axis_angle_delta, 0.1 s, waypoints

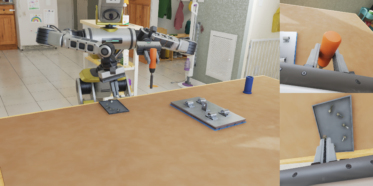R 478 -80 819, 6 20 -98, 12 -98 -19, 3. L 538 72 983, 91 -11 -39, -12 -99 0, 30. Base. Camera 1709 -435 1285, -88 34 -34, 34 94 4

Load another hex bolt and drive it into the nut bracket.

right position: 0.8 2.5 1.2; rotation: 0.61 -0.44 0.66 19.9; gripper: 0.1
left position: -0.1 0.0 -0.1; rotation: 0.03 0.07 1.00 2.3; gripper: 2.0
base: 0.0 0.0 0.0
